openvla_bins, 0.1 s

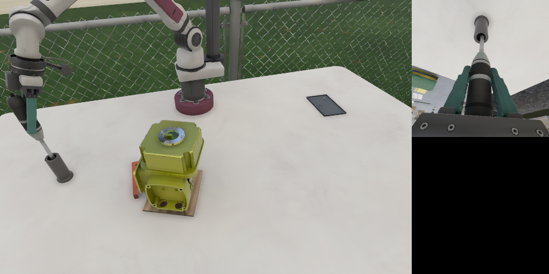R -455 -30 596, -27 89 38, 67 45 -58, 36. Camera 561, -4 -76 -65

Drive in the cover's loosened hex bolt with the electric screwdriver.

137 121 122 129 128 126 0
